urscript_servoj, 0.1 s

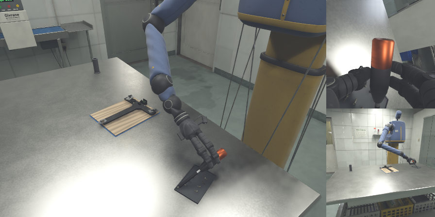R joints 43 31 -86 91 -28 7 59, 593 153 72, -6 85 -52, 39 50 77, 27, tips 0 -26 176, 15 23 178, -15 23 178. Torso joints 943. Base. Camera 1064 523 669, -48 -69 -54, -82 57 0
servoj([0.7526, 0.5439, -1.5017, 1.5965, -0.4811, 0.1222, 1.0361])
rq_move(210)
set_thumb([0.000, -0.026, 0.176])
set_index([0.015, 0.023, 0.178])
set_middle([-0.015, 0.023, 0.178])
set_torso([0.943])
set_base([0.000, 0.000, 0.0000])

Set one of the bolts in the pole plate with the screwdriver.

servoj([0.8175, 0.5348, -1.5415, 1.5525, -0.5698, 0.2209, 0.9916])
rq_move(234)
set_thumb([0.000, -0.006, 0.168])
set_index([0.015, 0.008, 0.173])
set_middle([-0.015, 0.007, 0.173])
set_base([0.000, 0.000, -0.0003])
